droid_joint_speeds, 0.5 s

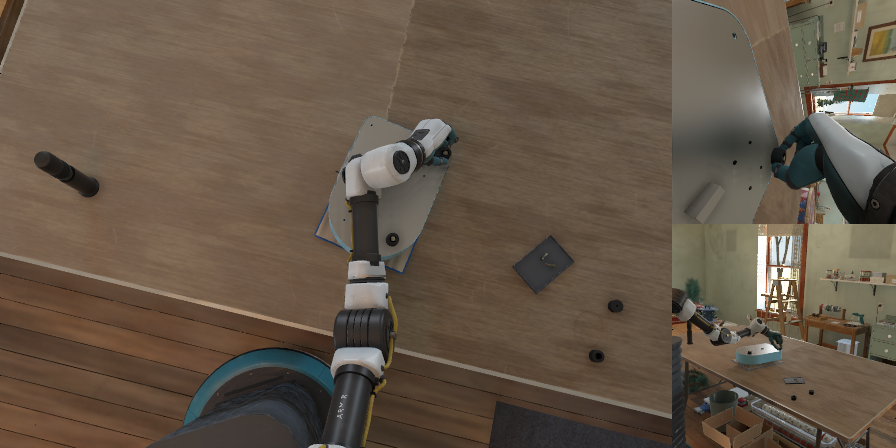R joints 41 25 52 -28 -64 12, 549 -607 100, -31 -57 -76, 86 -51 2, 8, tips 15 29 124, 16 60 125, 7 45 64, -11 43 57, -21 42 52. Torso joints 319. Base. Camera 251 -275 1259, 18 -6 -98, -29 -96 0

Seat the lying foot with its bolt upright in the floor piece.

[-0.01, 0.00, 0.02, 0.00, -0.01, 0.00, 0.88, -0.002, -0.017, 0.003, -0.002, 0.017, 0.005, 0.000, 0.000, 0.000, 0.000, 0.000, 0.000, 0.000, 0.000, 0.000, 0.000, 0.000, 0.000, 0.000]
